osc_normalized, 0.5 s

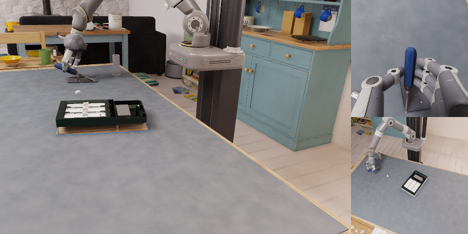R 617 -332 73, 32 -10 -94, -41 -91 -4, 21, tips 0 -23 175, 30 22 178, 0 21 178, -30 21 177. Base. Camera 809 1403 490, -40 -84 -37, -91 41 5

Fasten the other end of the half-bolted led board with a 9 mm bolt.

[-0.005, -0.008, -0.009, 0.154, -0.074, 0.071, 0.92, 0.000, 0.000, 0.000, 0.000, 0.000, 0.000, 0.000, 0.000, 0.000, 0.000, 0.000, 0.000, 0.000, 0.000, 0.000]
